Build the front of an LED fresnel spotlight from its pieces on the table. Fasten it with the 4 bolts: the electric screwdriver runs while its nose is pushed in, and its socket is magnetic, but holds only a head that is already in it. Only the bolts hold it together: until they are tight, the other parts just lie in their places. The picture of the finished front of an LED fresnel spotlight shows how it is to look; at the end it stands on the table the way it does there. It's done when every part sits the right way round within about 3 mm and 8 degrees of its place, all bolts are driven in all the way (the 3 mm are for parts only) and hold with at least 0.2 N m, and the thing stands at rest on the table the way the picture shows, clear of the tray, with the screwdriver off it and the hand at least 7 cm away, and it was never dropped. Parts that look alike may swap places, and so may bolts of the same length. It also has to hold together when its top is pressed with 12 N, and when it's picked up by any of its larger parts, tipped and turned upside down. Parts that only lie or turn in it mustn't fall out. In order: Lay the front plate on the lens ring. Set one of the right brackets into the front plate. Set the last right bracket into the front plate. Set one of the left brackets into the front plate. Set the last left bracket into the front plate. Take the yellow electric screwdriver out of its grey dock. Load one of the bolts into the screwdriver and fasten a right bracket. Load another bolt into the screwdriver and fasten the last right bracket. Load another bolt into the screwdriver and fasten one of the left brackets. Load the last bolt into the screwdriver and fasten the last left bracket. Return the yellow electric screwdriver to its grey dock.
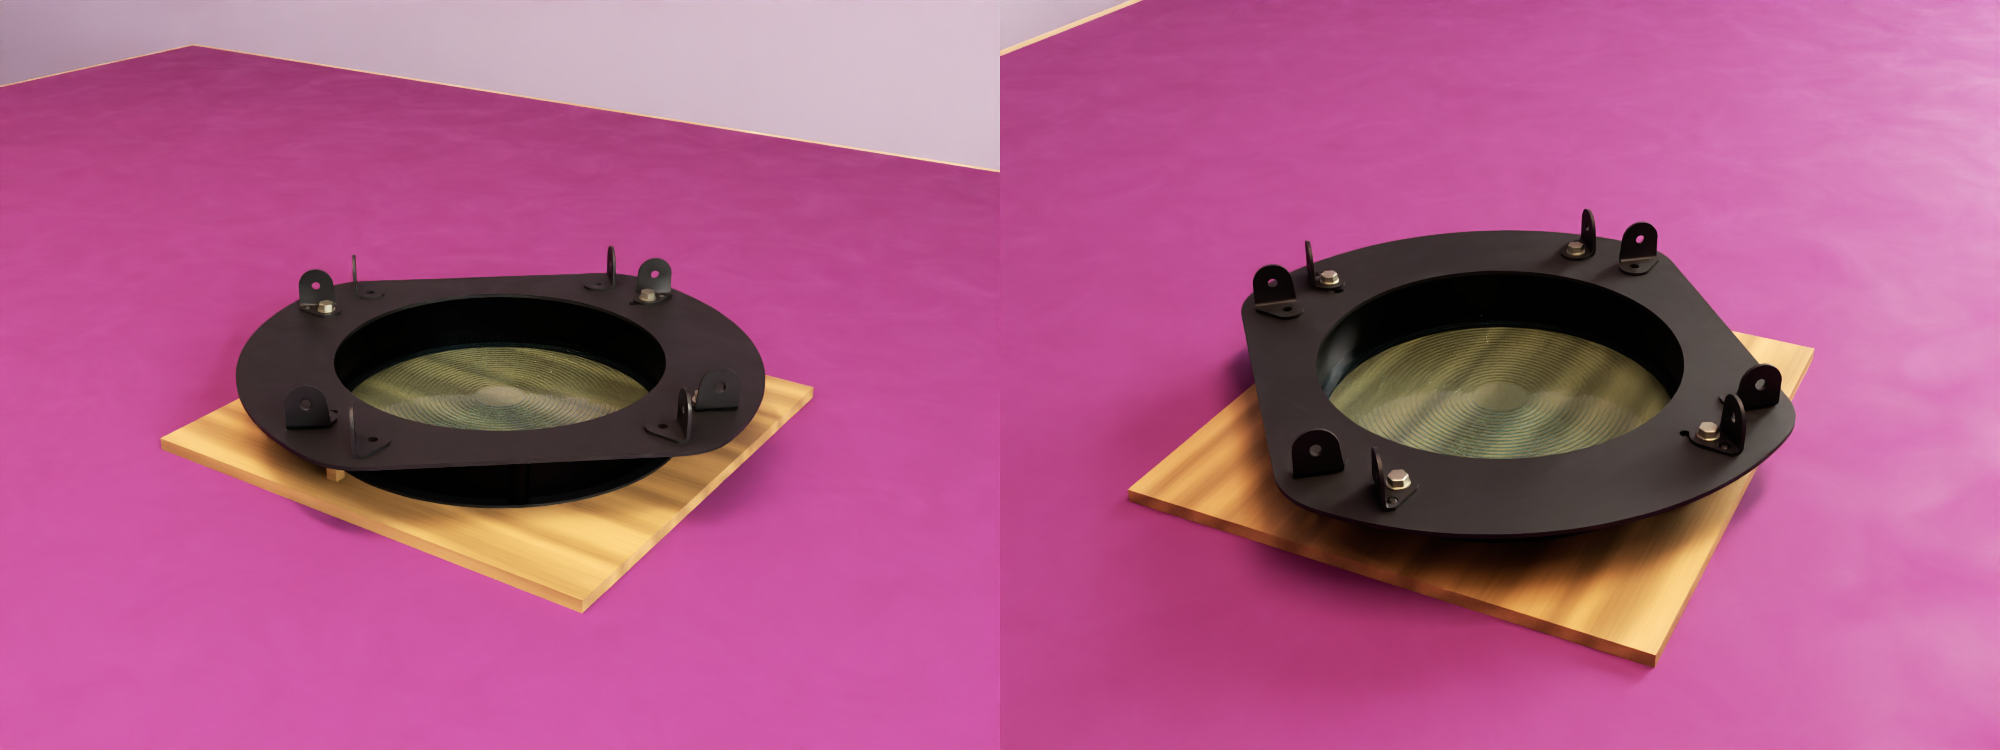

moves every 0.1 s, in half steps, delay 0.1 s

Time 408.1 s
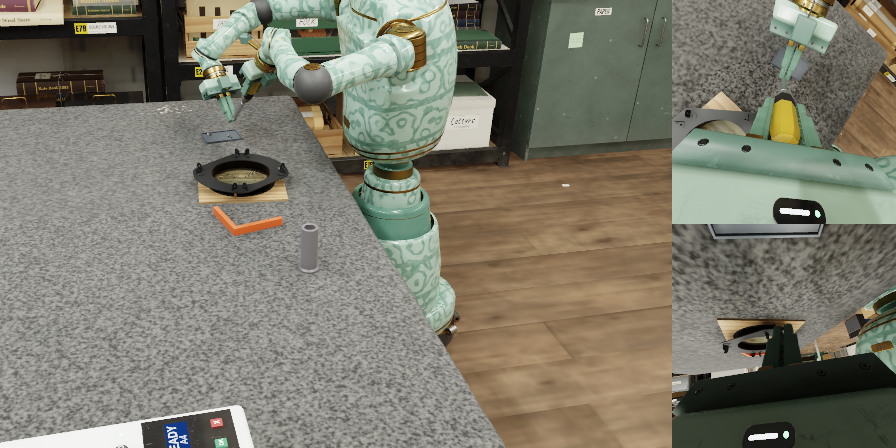C528 R436718821538578450580500560003e451655908 L450688802462578550573492568029e498649707

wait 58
R502498500500500500514
R502498500500500500508
hold
hold
hold
L502498502
hold
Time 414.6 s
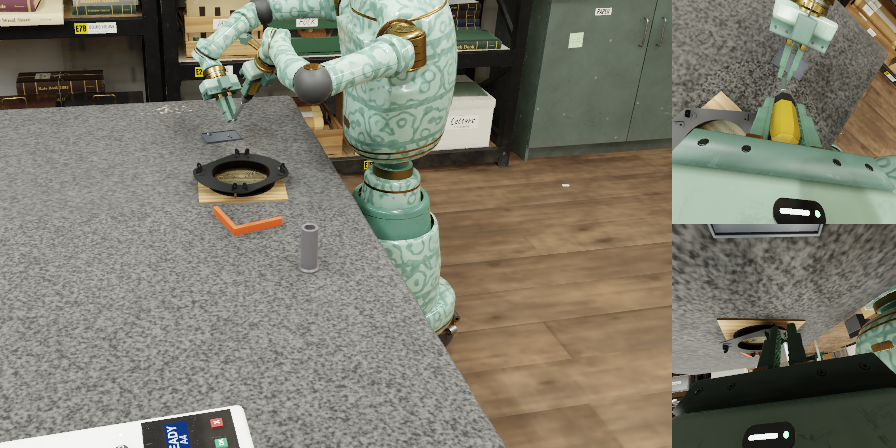C528 R436718821538578450580500560011e451655908 L450689802462578550573492568029e498649707

R496490508 L508488494
R491478516500500502504 L511478485
R487472521497488510500 L502474470496500496500
R489478521493474520500 L488480455488500491500
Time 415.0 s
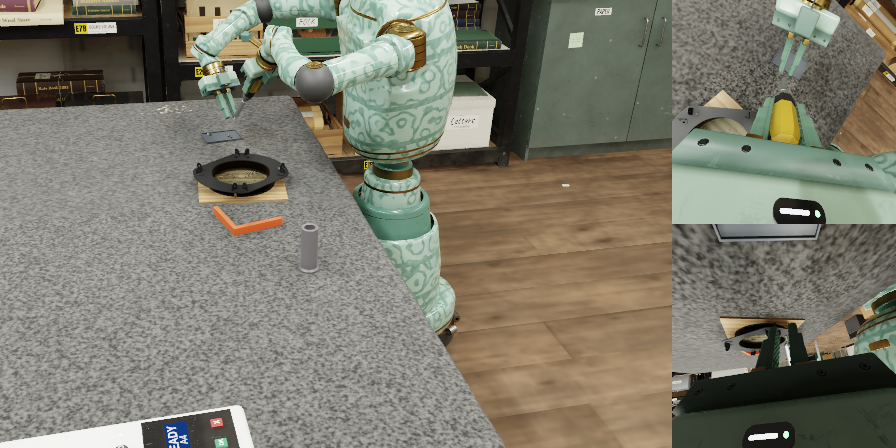C528 R435715823538578450579501561015e451654909 L451686800462578550573492568029e499648706

R491492518489462529500 L467486438481500485500
R495502514488452535500 L454492428475500481500
R499508512488448537500 L448494421473500481500
R501510512490446537500 L446494421471500481500
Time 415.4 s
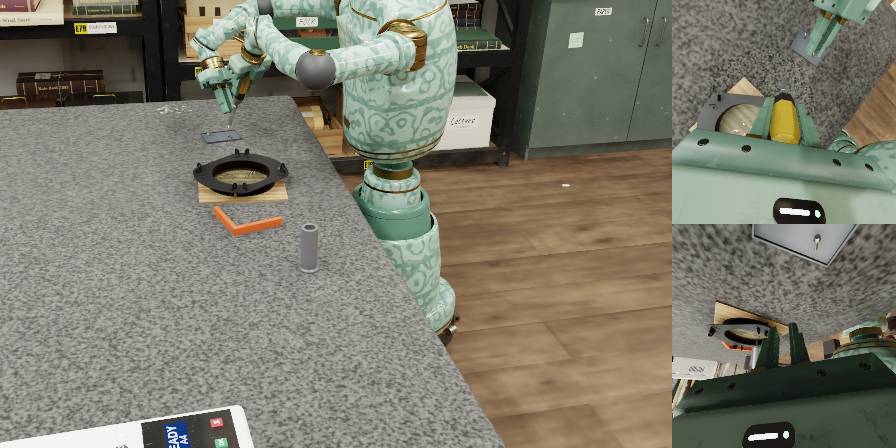C528 R433714827534582454555521580015e452654911 L444684787472588538572494569029e499640705

R501510512490446537500 L446494421471498479500
R501510512490444535500 L446492425471498479500
R499508512492444532500 L446492427473500479500
R499508512492442532500 L446492423471500479500
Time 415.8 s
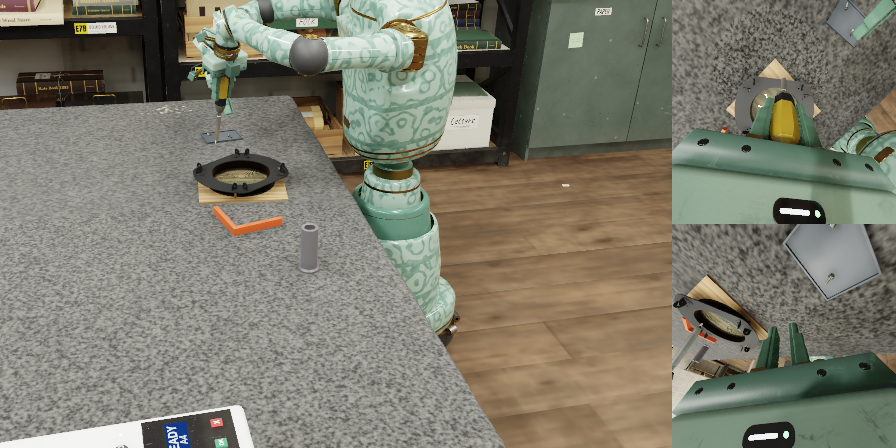C528 R432716829529587461512537592015e453656911 L432683770487597519571496570029e495633711

R499508512492442530500 L452494428475500483500
R499508512494442530500 L459498440477500485500
R501508510495442528500e500500498 L474506461486500491500
R501508510495442528500 L487514481492500496500
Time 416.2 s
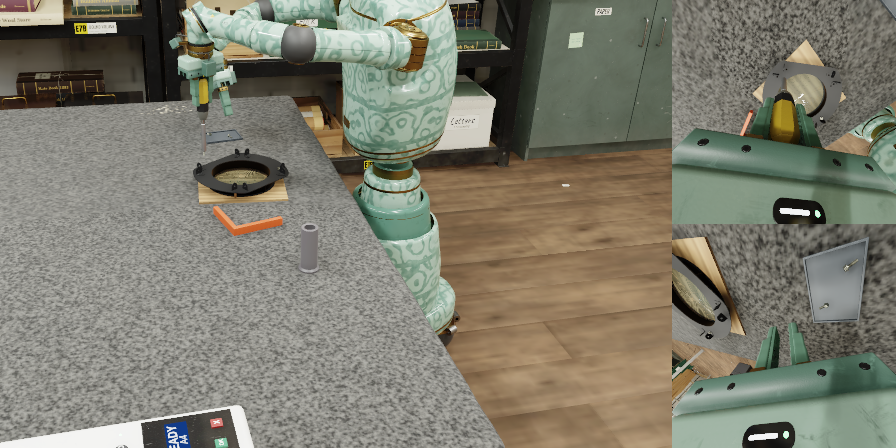C528 R431718832524592468459539582015e453657911 L423683756500600502571499570029e487629722

R499508510495440526500 L498518492
R499508512497440526500 L502512496
R499508512499438526500
R501508512499438524500
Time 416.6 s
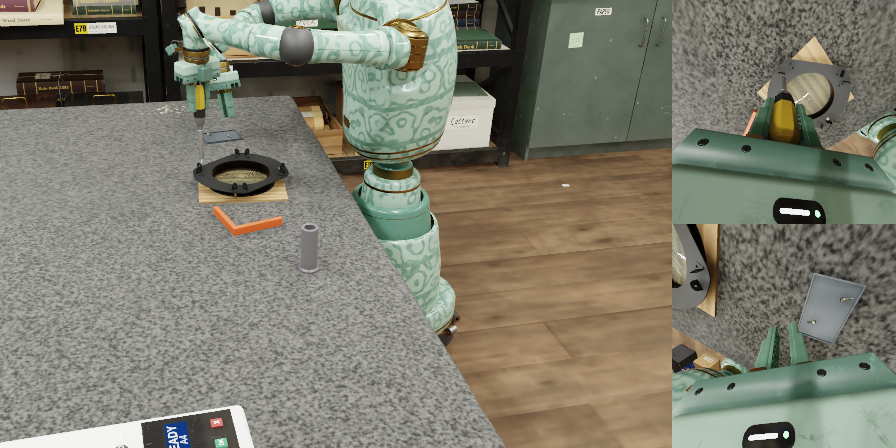C528 R431720833519595474425531559015e453658911 L422686755500600500571500570029e487631722

R501508512499438522500
R499508512501438520500
R499508512503436520500
R499508510503436518500
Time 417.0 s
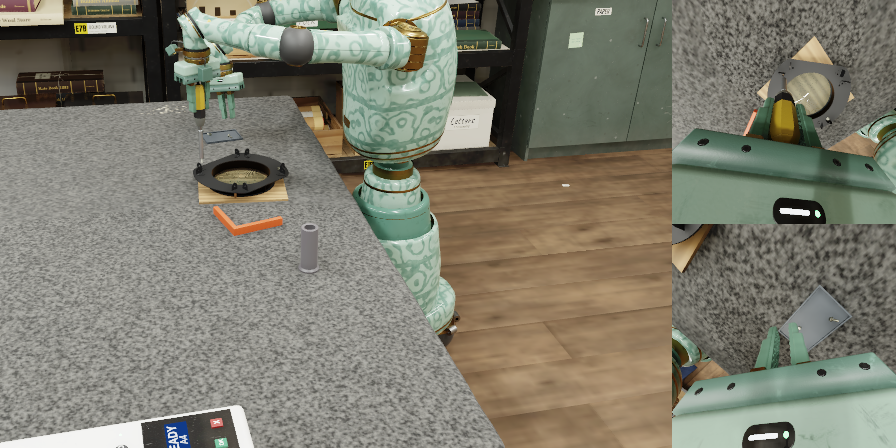C528 R430722835514597482403517518015e454660911 L422686755500600500571500570029e487631722

R501508512503436518500
R501508512505438516500
R501508512505438514500
R499508510507436514500
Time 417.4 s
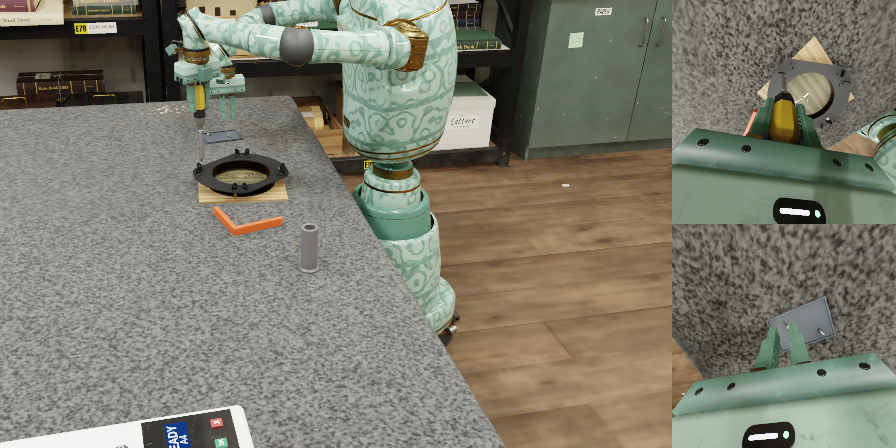C528 R431724837508599490404505472015e454662910 L422686755500600500571500570029e487631722

R501510510507436514500
R503514512509438512500
R501526510508450508500
R500540508506466506500
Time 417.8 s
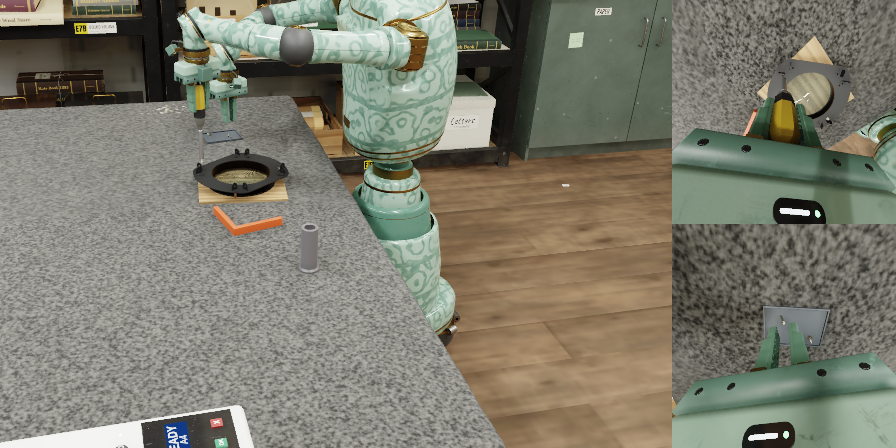C528 R431727840503600498426500433015e454664910 L422686755500600500571500570029e487631722

R500546504502482502500
R500540502
R500528502
R500516500500500502500
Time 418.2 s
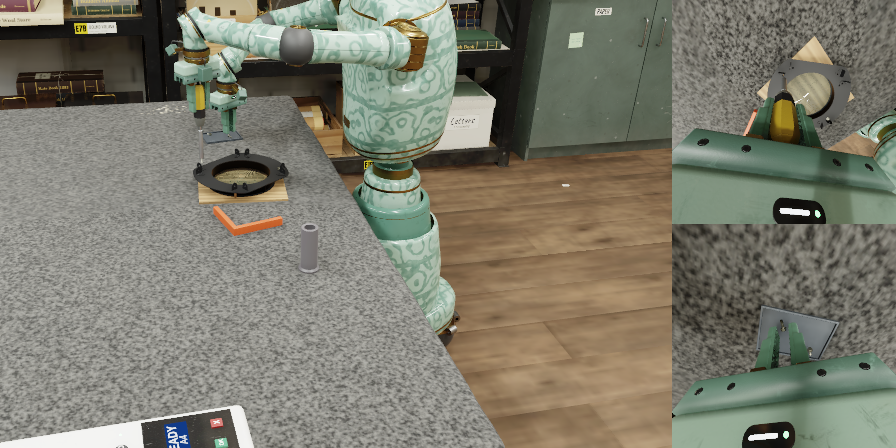C528 R431736840502600500435501424015e455668908 L422686755500600500571500570029e487631722

hold
R502502500
hold
hold
hold
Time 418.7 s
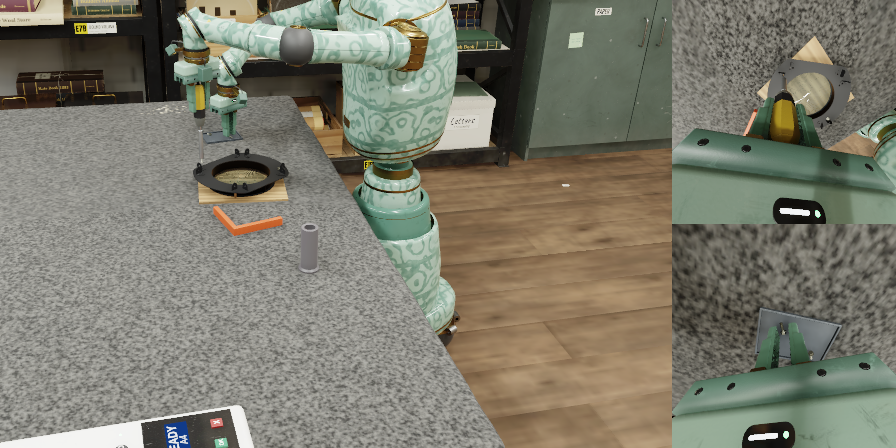C528 R431737840501600500435500424015e456670908 L422686755500600500571500570029e487631722

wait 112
L502504500
L502514500
L502522498
L502524496
L502524498
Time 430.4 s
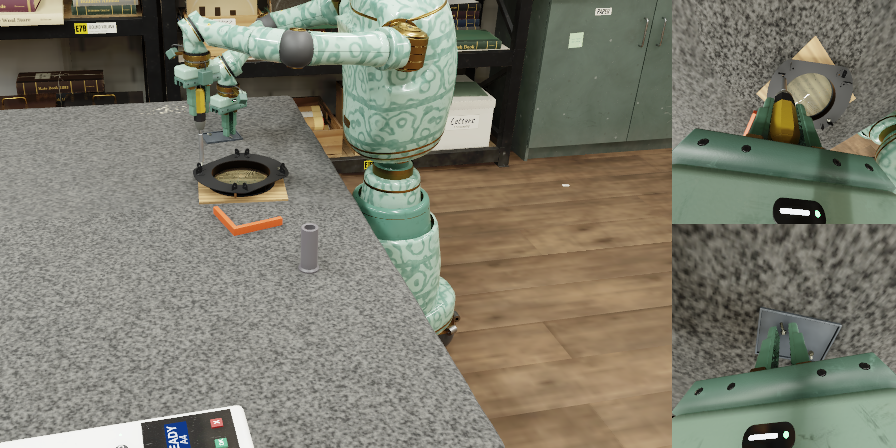C528 R431737840501600500435500424015e456670908 L422689754500600500571500570029e487633722

L502518498
L500512500
L500508502
L500504502
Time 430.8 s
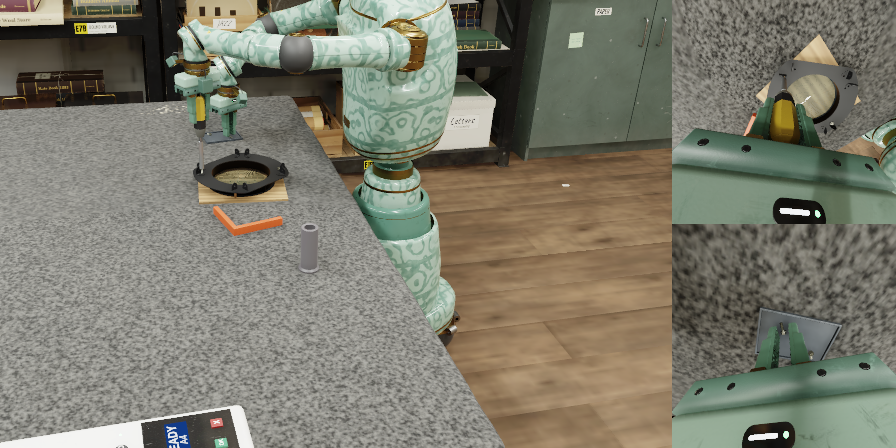C528 R431737840501600500435500424015e456670908 L422694754500600500571500570029e487635721

L500500500
L502498498
hold
hold
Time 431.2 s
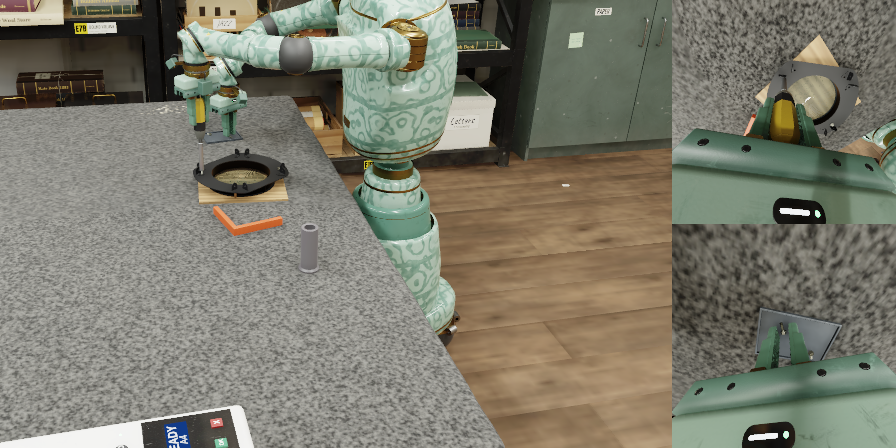C528 R431737840501600500435500424015e456670908 L422695754500600500571499570029e487636722

hold
L504496502
hold
L502496504
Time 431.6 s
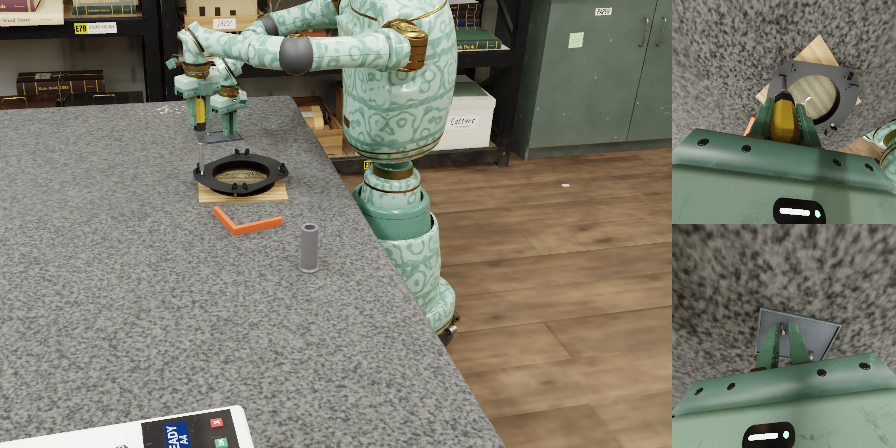C528 R431737840501600500435500424015e456670908 L422695754500600500571499570029e487636721

L500498504
L498498504
L496498500
L496496498
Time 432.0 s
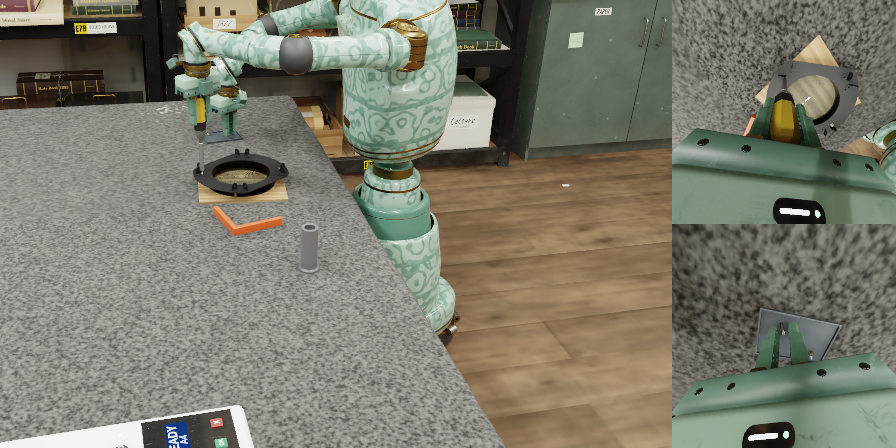C528 R431737840501600500435500424015e456670908 L422695754500600500571500570029e487636722

L498496496
L500498496
L502498494
L504498496
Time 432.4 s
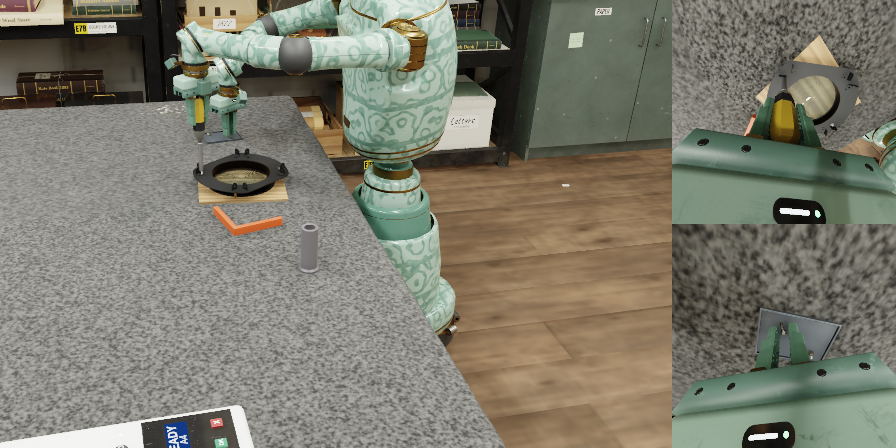C528 R431737840501600500435500424015e456670908 L422695754501600501571499570029e487636722

L504498502
L502500504
L502502502
hold
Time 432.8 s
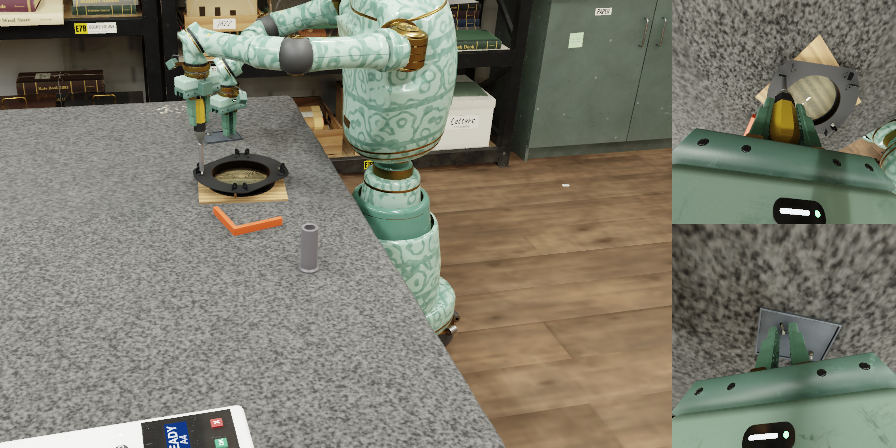C528 R431737840501600500435500424015e456670908 L422695754500600501571499570029e487636722

hold
hold
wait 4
L502500502
L502504502
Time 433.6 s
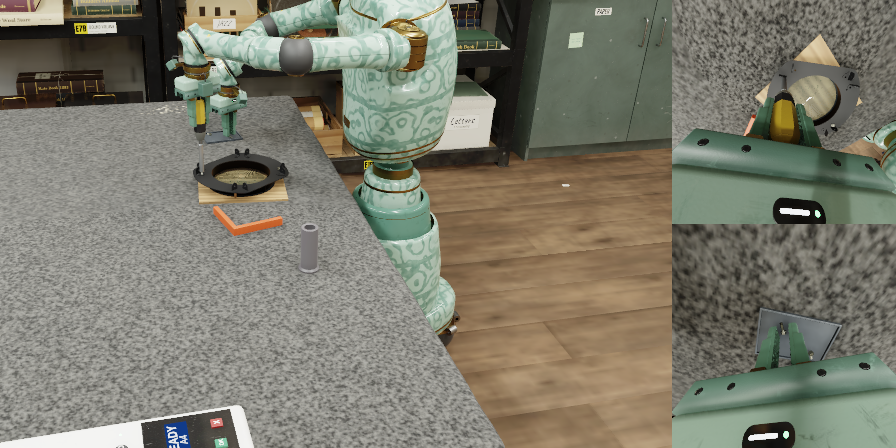C528 R431737840501600500435500424015e456670908 L422696754500600501571499570029e487637721

L502510500
L500512500
L500514500
L500510500
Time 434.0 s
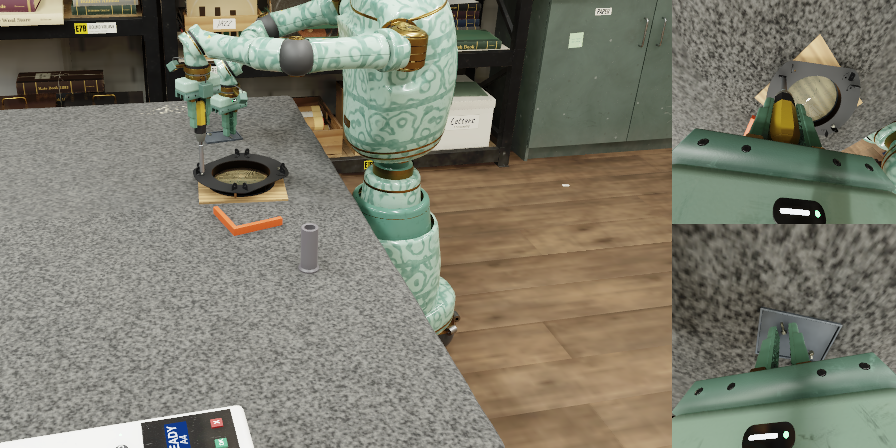C528 R431737840501600500435500424015e456670908 L422697754500600500571500570029e487637722

hold
hold
L500510500
hold
